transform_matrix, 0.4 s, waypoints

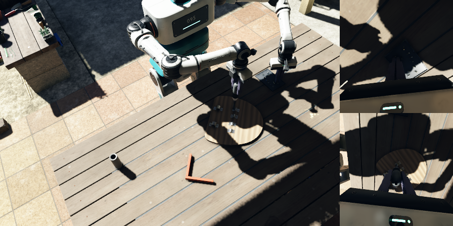R 452 51 182, 0 0 -100, 100 -1 0, 31. L 437 373 16, -2 2 -100, -53 -85 0, 2. Base. Camera 1113 -584 1287, -54 21 -81, 51 85 -12
right matrix: 0.007 1.000 -0.001 0.452 1.000 -0.007 -0.004 0.051 -0.004 -0.001 -1.000 0.182; gripper: 0.031
left matrix: 0.848 -0.530 -0.024 0.437 -0.530 -0.848 0.017 0.373 -0.030 -0.002 -1.000 0.016; gripper: 0.002
base: 0.000 0.000 0.000

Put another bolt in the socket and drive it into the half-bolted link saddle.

right matrix: 0.006 1.000 -0.002 0.453 1.000 -0.006 0.001 0.052 0.001 -0.002 -1.000 0.176; gripper: 0.022
left matrix: 0.779 -0.622 0.074 0.440 -0.620 -0.783 -0.059 0.346 0.095 0.000 -0.995 0.056; gripper: 0.000
